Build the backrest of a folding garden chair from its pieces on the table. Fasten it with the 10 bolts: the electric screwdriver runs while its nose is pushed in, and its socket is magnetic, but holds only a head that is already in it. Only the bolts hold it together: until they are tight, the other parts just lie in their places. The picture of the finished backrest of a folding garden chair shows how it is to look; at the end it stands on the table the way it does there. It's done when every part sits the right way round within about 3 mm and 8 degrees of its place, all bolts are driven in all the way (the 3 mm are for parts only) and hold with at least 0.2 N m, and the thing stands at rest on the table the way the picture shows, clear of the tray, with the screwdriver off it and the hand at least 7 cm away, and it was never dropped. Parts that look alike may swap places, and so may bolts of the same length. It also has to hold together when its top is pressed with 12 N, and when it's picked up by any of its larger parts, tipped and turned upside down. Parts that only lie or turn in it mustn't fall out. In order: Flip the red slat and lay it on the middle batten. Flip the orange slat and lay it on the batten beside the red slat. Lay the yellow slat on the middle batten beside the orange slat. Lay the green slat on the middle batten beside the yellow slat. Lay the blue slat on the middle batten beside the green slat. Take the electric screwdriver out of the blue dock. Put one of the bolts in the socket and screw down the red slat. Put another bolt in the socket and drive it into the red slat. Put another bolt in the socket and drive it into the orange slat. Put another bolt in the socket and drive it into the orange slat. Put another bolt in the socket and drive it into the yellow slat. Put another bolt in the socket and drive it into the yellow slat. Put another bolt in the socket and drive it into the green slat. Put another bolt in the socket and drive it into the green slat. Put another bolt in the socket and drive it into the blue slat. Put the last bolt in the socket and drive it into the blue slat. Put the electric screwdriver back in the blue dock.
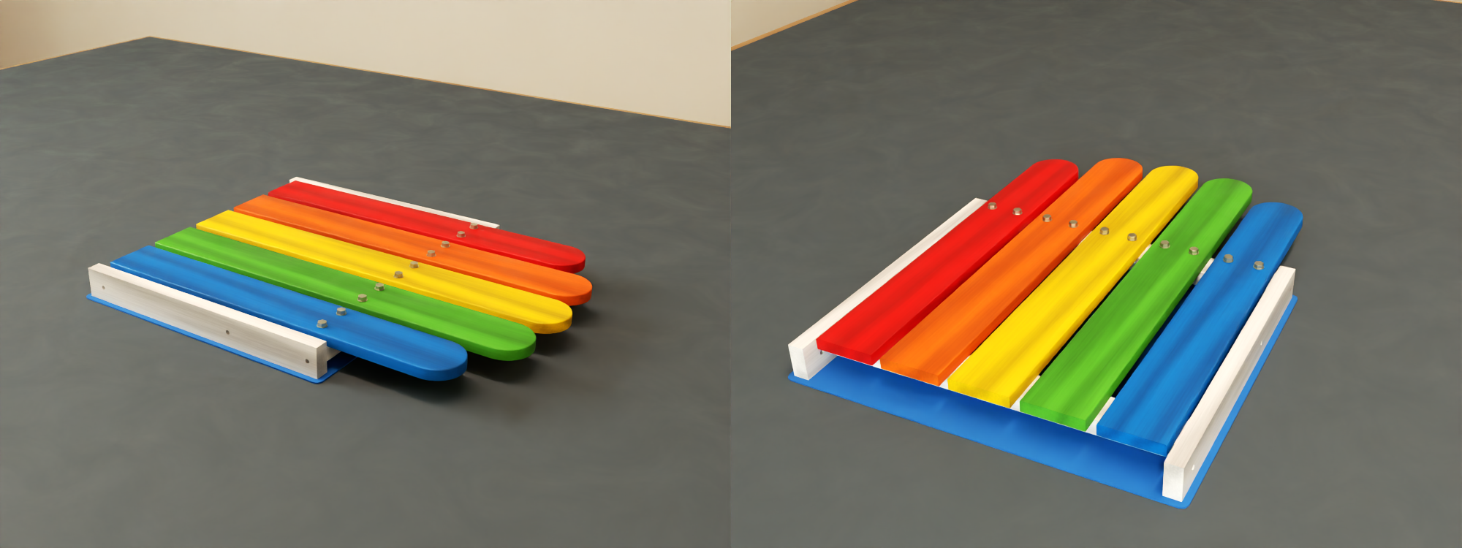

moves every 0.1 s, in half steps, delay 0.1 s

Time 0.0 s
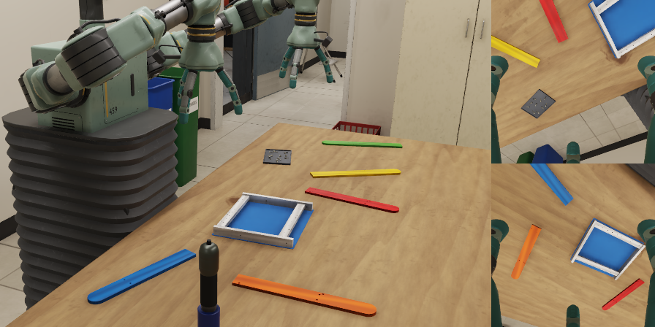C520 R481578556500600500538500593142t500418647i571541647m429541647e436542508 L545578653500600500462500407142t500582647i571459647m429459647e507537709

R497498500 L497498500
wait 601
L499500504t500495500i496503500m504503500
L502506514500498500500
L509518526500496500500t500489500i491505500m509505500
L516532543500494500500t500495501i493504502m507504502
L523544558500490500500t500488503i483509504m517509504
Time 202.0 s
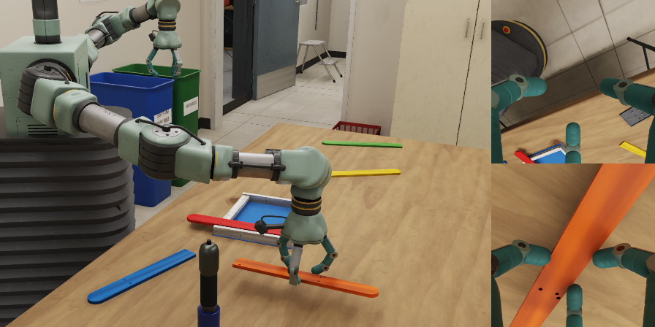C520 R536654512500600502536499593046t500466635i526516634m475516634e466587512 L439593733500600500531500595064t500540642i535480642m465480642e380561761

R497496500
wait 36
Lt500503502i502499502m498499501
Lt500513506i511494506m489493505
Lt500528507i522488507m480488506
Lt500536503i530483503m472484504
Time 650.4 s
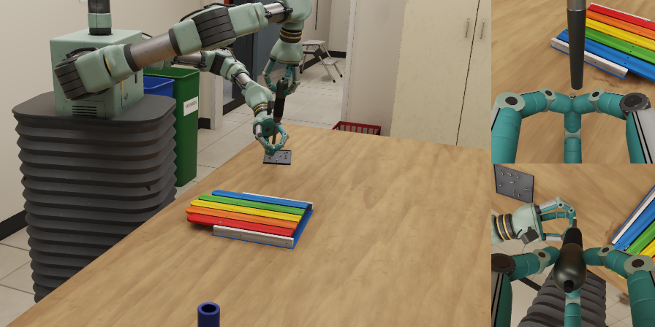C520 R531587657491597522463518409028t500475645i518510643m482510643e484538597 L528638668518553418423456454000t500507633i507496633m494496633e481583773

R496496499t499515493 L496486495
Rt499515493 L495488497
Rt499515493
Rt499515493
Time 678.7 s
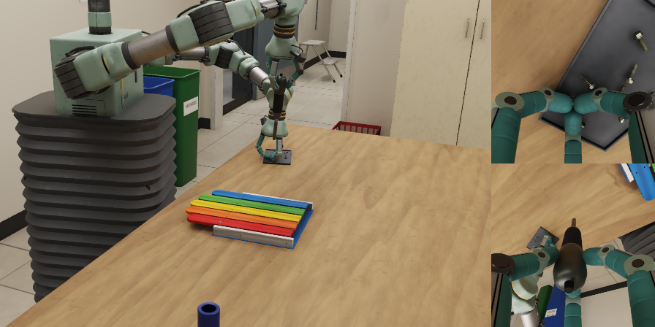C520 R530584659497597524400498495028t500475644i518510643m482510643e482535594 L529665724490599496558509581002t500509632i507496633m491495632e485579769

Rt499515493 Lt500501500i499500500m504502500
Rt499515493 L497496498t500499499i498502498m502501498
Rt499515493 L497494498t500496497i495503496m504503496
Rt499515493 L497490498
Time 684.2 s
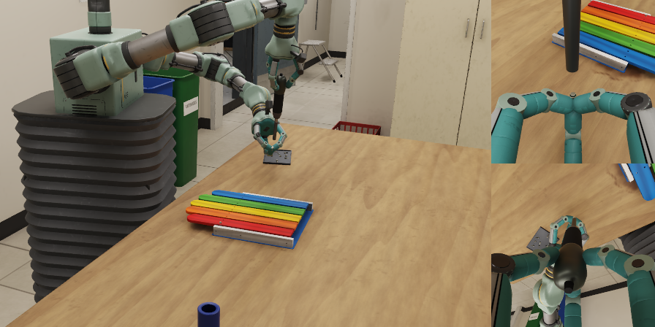C520 R529584658497597524400498495028t500475644i518510643m482510643e482535594 L527640671520552417421458455000t500508633i506496633m493496632e475593776

R497494498t499515493
Rt499515493
Rt499515493
Rt499515493
Rt499515493
Rt499515493
Rt499515493
Rt499515493
Rt499515493
Rt499515493
Rt499515493
Rt499515493
Rt499515493
Rt499515493
Rt499515493
Rt499515493
Rt499515493
Rt499515493
Rt499515493
Rt499515493
Rt499515493
Rt499515493
Rt499515493
Rt499515493
Rt499515493
Rt499515493
Rt499515493
Rt499515493 Li496506495
Rt499515493i486492492
Rt499515493
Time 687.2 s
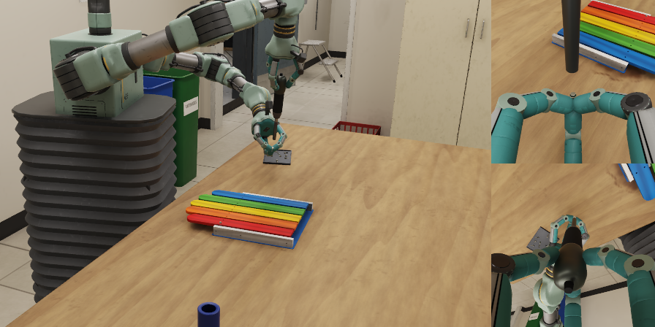C520 R530584658497597524400498495028t500475644i518510643m482510643e482535594 L527639671520552417421458455000t500508633i506496633m493496632e475593776

Rt499515493
Rt499515493
Rt499515493
Rt499515493
Rt499515493
Rt499515493
Rt499515493 L498492496
Rt499515493 L497486493500502497500
Rt499515493 L500478490497502493500
Rt499515493 L499474487496502492500
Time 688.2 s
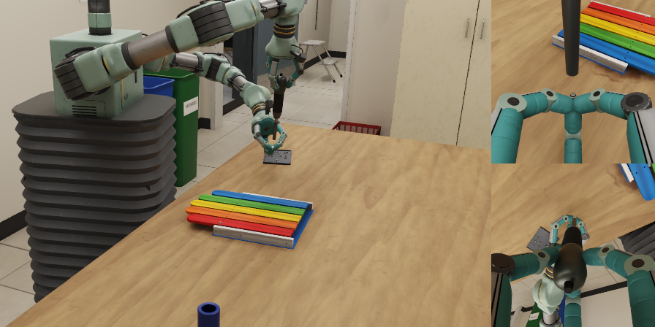C520 R530584658497597524400498495028t500475644i518510643m482510643e482535594 L528638671520551416420459456000t500508633i506496633m493496632e475593776

Rt499515493 L502472487497502493500
Rt499515493 L499474487498502496500
Rt499515493 L499478492
Rt499515493 L497484493
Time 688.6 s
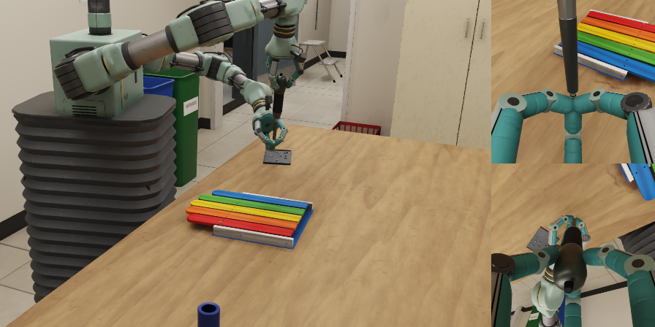C520 R530584658497597524400498495028t500475644i518510643m482510643e482535594 L528634669520549415419460458000t500508633i506496633m493496632e476592776

Rt499515493 L498488496
Rt499515493i486492493 L497490498
Rt499515493
Rt499515493 L497494498
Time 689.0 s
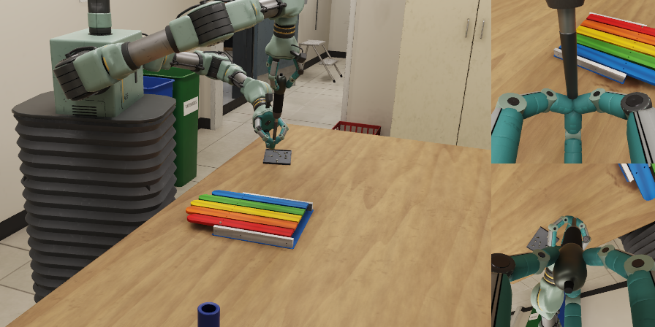C520 R530584658497597524400498495028t500475644i518510643m482510643e482535594 L528632669520549415419460458000t500508633i506496633m493496632e476591776

Rt499515493
Rt499515493
Rt499515493
Rt499515493
Rt499515493
Rt499515493
Rt499515493
Rt499515493
R497498498t499515493
R496498495t499515493
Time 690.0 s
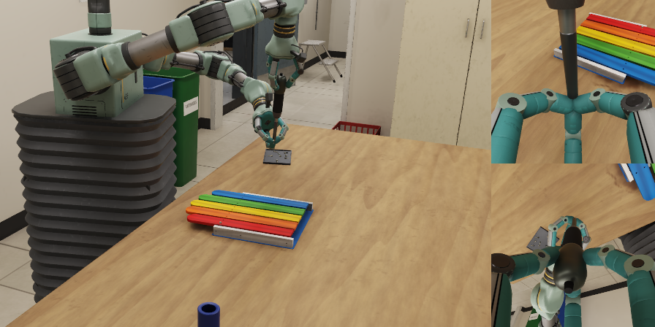C520 R530584658497597524400498495028t500475644i518510643m482510643e482535594 L528632669520549415419460458000t500508633i506496633m493496632e476591776

R499500492t499515493
R498500489t499515493
R498500489t499515493
R498498489501494498500t499515493
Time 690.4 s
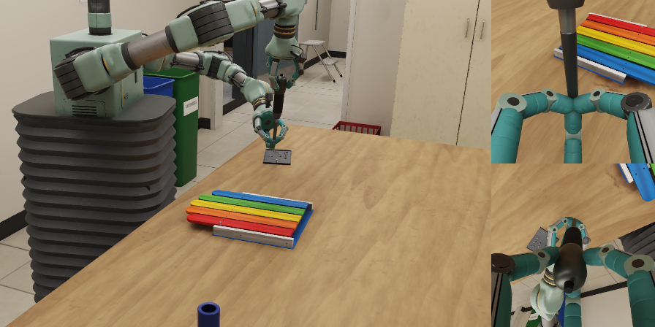C520 R530584657497597524400498495028t500475644i518510643m482510643e482536593 L528632669520549415419460458000t500508633i506496633m493496632e476591776

R499498492503480495500t499515493
R496498495503466492500t499515493
R496498499504456491500t499515493
R494498501503454490500t499515493
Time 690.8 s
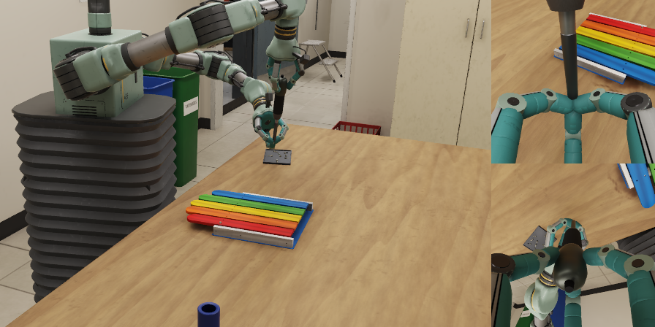C520 R530584656497597525402501482028t500475644i518510643m482510643e482536592 L528632669520549415419460458000t500508633i506496633m493496632e476591776

R496498502503454490500t499515493
R496498502503456490500t499515493 L497498498
R496500502503456490500t499515493
R494500501503456492500t499515493
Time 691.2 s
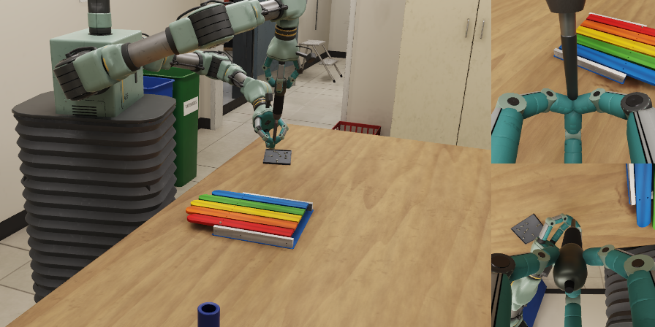C520 R530585657496597525411508455028t500475644i518510643m482510643e483537593 L528633669520549415419460458000t500508633i506496633m493496632e476592776

R496498499503454492500t499515493
R497498498503454492500t499515493 Lm504502498
R498498496503454490500t499515493
R498498496503456490500t499515493
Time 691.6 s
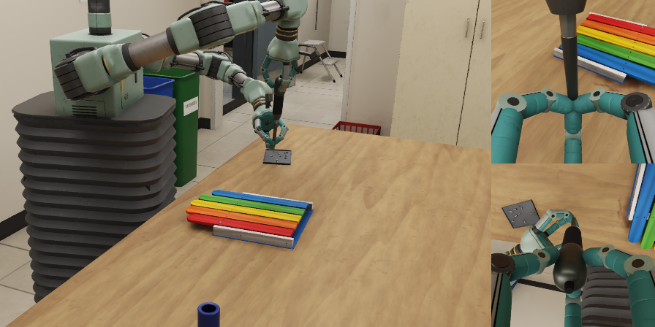C520 R530585657494597525428513432028t500475644i518510643m482510643e483537594 L528633669520549415419460458000t500508633i506496633m493496632e476592776

R498498496503456490500t499515493 L497494498501500498500i495506495
R497498498504456491500t499515493
R497498498504454491500t499515494 Li496506495
R497500498503460492500t499515494i485492492
